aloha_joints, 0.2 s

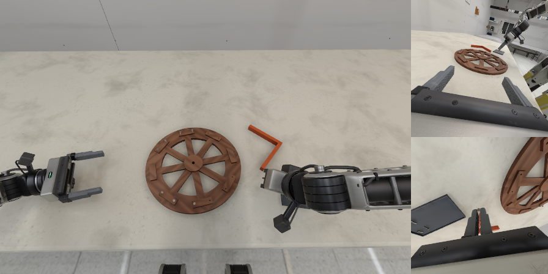R joints 63 58 -113 134 16 -65 -67, 326 -182 56, 46 10 -88, 20 96 21, 6. L joints 13 63 -53 65 -9 76 -134, 355 308 65, 27 -96 -11, -96 -27 0, 109. Torso joints 443. Base. Head 0 53. Camera 114 0 548, 60 0 -80, 0 -100 0
[0.225, 1.091, -0.930, 1.142, -0.161, 1.328, -2.336, 0.99, 1.107, 1.019, -1.974, 2.334, 0.276, -1.133, -1.170, 0.06, 0.443, 0.000, 0.000, 0.000, 0.001, 0.925]

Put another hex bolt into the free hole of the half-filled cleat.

[0.223, 1.097, -0.929, 1.150, -0.159, 1.325, -2.335, 0.99, 1.198, 0.898, -1.913, 2.280, 0.688, -1.105, -1.144, 0.00, 0.442, 0.000, 0.000, 0.000, 0.000, 0.925]
